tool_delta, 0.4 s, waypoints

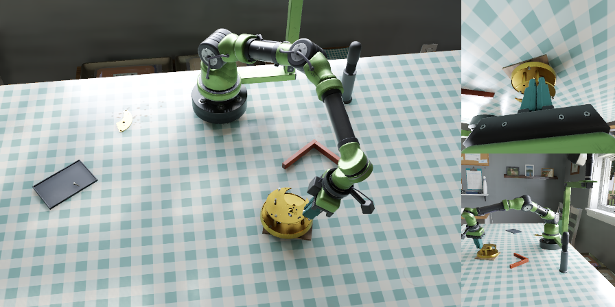R 189 1131 775, -34 94 11, -30 0 -95, 6. Camera 1974, 0 76 65, 100 0 0

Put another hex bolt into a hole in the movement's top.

R501500504500500500494
